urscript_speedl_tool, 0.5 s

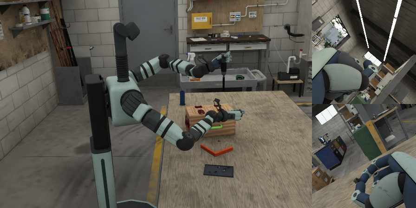R 447 677 1661, 55 15 82, 83 0 -55, 0, tips 16 34 90, 17 46 91, 6 38 53, -8 36 47. L 394 356 1671, 75 -30 -59, -54 25 -80, 0, tips 33 -53 86, 16 -30 65, 5 -27 62, -7 -25 56. Base. Camera 892, -2 34 94, 100 5 0

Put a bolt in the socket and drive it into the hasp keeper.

speedl(in_tool([0.042, -0.112, 0.002, 0.38, 0.43, -0.01]), a=5) # right
rq_move(254) # right
set_thumb([0.000, 0.000, 0.000]) # right
set_index([0.000, 0.000, 0.000]) # right
set_middle([0.000, 0.000, 0.000]) # right
set_ring([0.000, 0.000, 0.000]) # right
speedl(in_tool([0.000, 0.000, 0.000, 0.00, 0.00, 0.00]), a=5) # left
rq_move(255) # left
set_thumb([0.000, 0.000, 0.000]) # left
set_index([0.000, 0.000, 0.000]) # left
set_middle([0.000, 0.000, 0.000]) # left
set_ring([0.000, 0.000, 0.000]) # left
set_base([0.000, 0.000, 0.000])
